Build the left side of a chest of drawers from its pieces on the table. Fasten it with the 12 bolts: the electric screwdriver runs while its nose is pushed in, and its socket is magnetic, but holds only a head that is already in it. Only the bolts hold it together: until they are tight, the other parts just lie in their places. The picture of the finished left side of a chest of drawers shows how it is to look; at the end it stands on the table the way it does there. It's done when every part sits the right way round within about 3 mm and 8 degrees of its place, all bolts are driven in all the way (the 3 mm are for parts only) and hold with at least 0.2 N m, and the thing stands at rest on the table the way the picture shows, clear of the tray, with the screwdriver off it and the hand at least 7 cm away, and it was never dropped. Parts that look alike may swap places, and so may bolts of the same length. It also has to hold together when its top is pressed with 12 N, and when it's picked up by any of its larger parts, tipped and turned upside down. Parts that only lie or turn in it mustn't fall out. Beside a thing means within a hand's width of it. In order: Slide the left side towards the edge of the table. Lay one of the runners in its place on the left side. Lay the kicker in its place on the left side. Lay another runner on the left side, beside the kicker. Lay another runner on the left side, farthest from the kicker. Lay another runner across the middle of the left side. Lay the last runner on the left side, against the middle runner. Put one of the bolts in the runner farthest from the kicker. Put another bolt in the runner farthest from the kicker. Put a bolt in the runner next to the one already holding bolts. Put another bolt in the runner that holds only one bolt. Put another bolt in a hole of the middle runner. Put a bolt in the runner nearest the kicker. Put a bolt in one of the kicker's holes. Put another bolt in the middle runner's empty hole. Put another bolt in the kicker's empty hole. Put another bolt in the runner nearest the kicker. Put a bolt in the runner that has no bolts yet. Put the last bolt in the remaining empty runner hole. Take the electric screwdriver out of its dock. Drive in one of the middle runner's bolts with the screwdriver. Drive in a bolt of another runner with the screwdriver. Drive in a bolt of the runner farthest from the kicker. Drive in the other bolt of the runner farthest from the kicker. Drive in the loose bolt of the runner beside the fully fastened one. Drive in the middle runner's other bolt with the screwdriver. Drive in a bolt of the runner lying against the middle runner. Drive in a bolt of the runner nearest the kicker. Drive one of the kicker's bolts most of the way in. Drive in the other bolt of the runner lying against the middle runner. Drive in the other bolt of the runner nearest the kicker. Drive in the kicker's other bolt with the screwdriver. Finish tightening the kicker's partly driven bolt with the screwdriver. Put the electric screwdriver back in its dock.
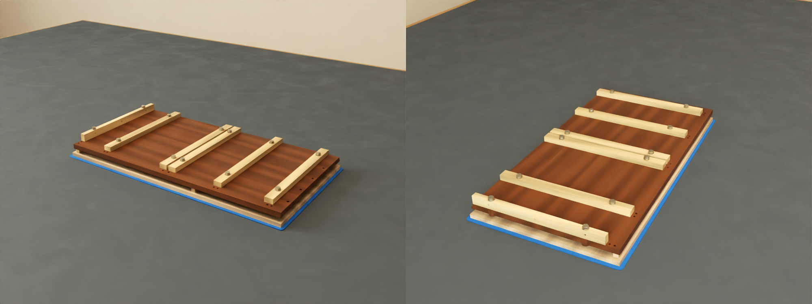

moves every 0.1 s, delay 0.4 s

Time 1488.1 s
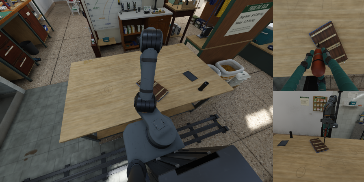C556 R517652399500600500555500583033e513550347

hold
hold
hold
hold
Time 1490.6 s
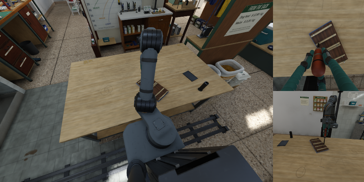C556 R517652399500600501555500583033e513550347

hold
hold
hold
hold
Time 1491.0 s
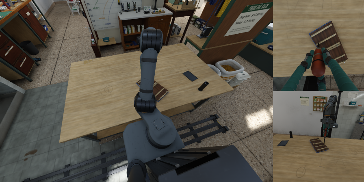C556 R517652399500600500555500583033e513550347

hold
hold
hold
hold
hold
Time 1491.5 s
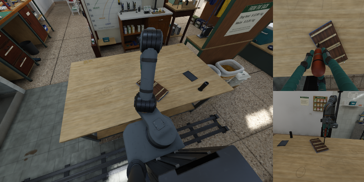C556 R517652399500600500555500583033e513550347

hold
hold
hold
hold
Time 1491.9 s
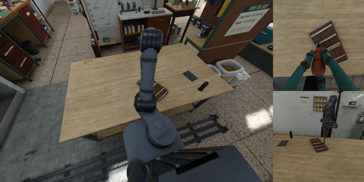C556 R517652399500600500555500583033e513550347

hold
hold
hold
hold
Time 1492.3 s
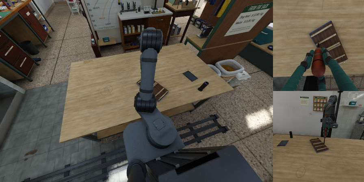C556 R517652399500600500555500583033e513550347

hold
hold
hold
hold
R500500500
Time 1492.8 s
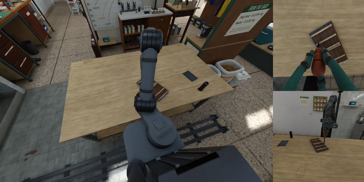C556 R517652399500600500555500583033e513550347

R500503500
R500507500
R500509500
hold
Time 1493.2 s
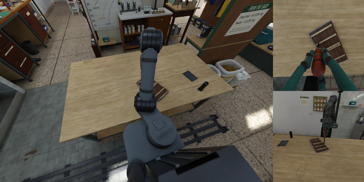C556 R517653399500600500555500583033e513550347

R500504500
hold
hold
R500505500
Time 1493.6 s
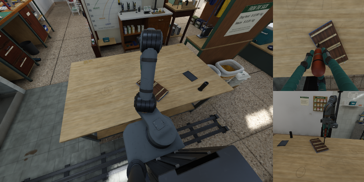C556 R517654399500600501555500583033e513551348

hold
hold
hold
hold
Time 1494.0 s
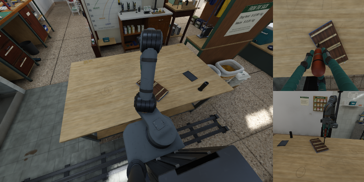C556 R517654399500600501555500583033e513551348

hold
R500505500
hold
hold
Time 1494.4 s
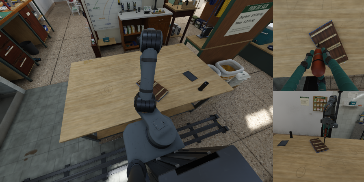C556 R517654399500600501555500583033e513551348

hold
R500505500
hold
hold
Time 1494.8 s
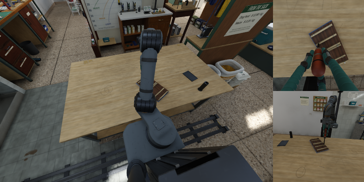C556 R517654399500600501555500583033e513551348

hold
R500505500
hold
hold
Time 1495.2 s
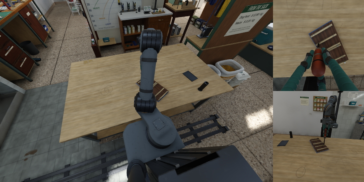C556 R517654399500600501555500583033e513551348

hold
R500505500
hold
hold
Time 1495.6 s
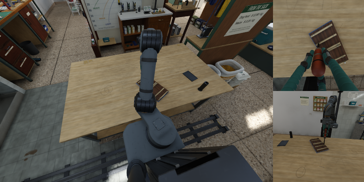C556 R517654399500600501555500583033e513551348

R500505500
hold
R500505500
hold
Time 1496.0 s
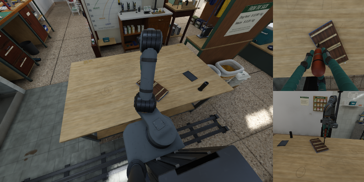C556 R517654399500600501555500583033e513551348

R500505500
hold
R500505500
hold
